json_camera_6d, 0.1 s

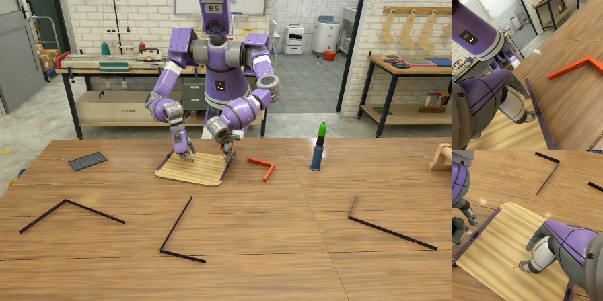R -150 23 1414, 37 54 75, -10 83 -55, 16, tips 15 25 124, 15 69 125, 7 43 74, -10 40 66. L 8 27 1398, 2 85 52, -24 51 -83, 18, tips 15 -23 124, 15 -70 125, 6 -43 74, -10 -41 66. Base. Camera 1547, 2 -86 -50
{"right": {"position": [-0.150, 0.023, 1.414], "rotation": [0.924, -0.132, -0.360, -0.095, 0.830, -0.550], "gripper": 0.016, "thumb": [0.015, 0.025, 0.124], "index": [0.015, 0.069, 0.125], "middle": [0.007, 0.043, 0.074], "ring": [-0.010, 0.040, 0.066]}, "left": {"position": [0.008, 0.027, 1.398], "rotation": [0.971, 0.107, -0.213, -0.238, 0.509, -0.827], "gripper": 0.018, "thumb": [0.015, -0.023, 0.124], "index": [0.015, -0.070, 0.125], "middle": [0.006, -0.043, 0.074], "ring": [-0.010, -0.041, 0.066]}, "base": [0.000, 0.000, 0.000]}

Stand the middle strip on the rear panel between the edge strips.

{"right": {"position": [-0.150, 0.023, 1.414], "rotation": [0.924, -0.132, -0.359, -0.096, 0.830, -0.549], "gripper": 0.017, "thumb": [0.015, 0.024, 0.124], "index": [0.015, 0.069, 0.125], "middle": [0.007, 0.043, 0.074], "ring": [-0.010, 0.040, 0.066]}, "left": {"position": [0.008, 0.018, 1.393], "rotation": [0.971, 0.107, -0.213, -0.238, 0.512, -0.825], "gripper": 0.018, "thumb": [0.015, -0.023, 0.124], "index": [0.015, -0.070, 0.125], "middle": [0.006, -0.043, 0.074], "ring": [-0.010, -0.041, 0.066]}, "base": [0.000, 0.000, 0.000]}
